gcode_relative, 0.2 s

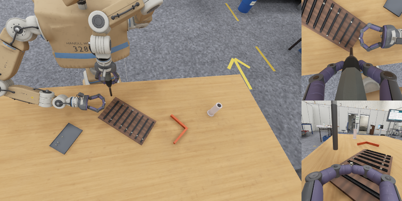R 345 -16 837, 29 95 -10, 96 -28 2, 0, tips 0 -7 129, 0 6 130. L 316 25 994, -1 0 -100, -29 -96 0, 23, tips 0 19 146, 0 -20 146. Base. Camera 794 -9 1637, -42 27 -86, 35 93 12

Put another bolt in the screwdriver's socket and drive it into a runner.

T1 G91 G1 X-9.6 Y20.5 Z1.9 A1.9 B0.7 C-0.8 S0.0
T2 G91 G1 X0.0 Y0.0 Z0.0 A0.0 B0.0 C0.0 S8.0
